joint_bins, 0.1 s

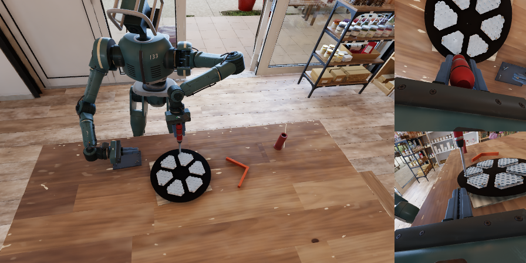R joints 39 21 -42 66 -58 78 -91, 473 -12 99, -23 96 -13, 97 23 0, 2. L joints 121 48 -120 119 -90 73 -95, 442 211 210, 25 7 -97, 29 -96 0, 30. Torso joints 362. Base. Camera 1100 282 983, -66 1 -75, -2 100 4

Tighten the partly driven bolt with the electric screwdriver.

128 128 128 128 128 128 128 0 129 132 128 127 128 129 123 0 128 128 128 128
